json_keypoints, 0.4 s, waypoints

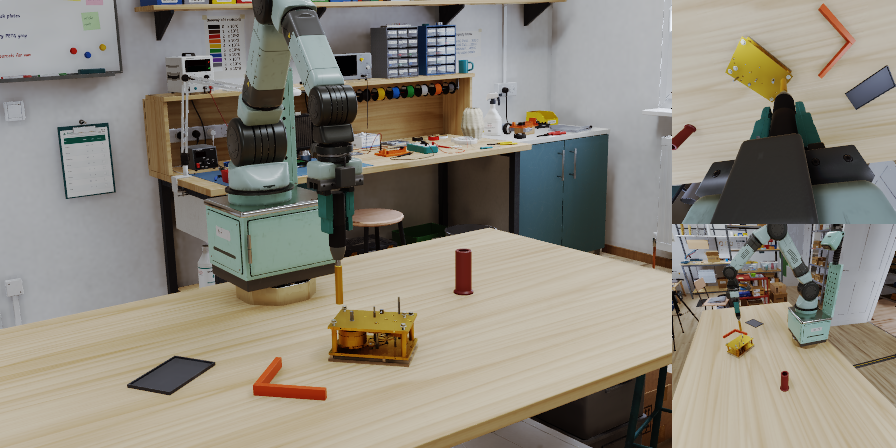R 449 -101 269, 0 0 -100, 0 -100 0, 33. Camera 1735 -913 624, -82 52 -23, 54 84 -4
{"arm": {"points": [449.5, -100.9, 389.3, 449.4, -74.6, 269.3, 449.4, -127.3, 269.3]}}

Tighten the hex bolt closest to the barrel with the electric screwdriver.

{"arm": {"points": [446.4, -113.0, 367.8, 446.2, -103.3, 247.8, 446.2, -123.3, 247.9]}}
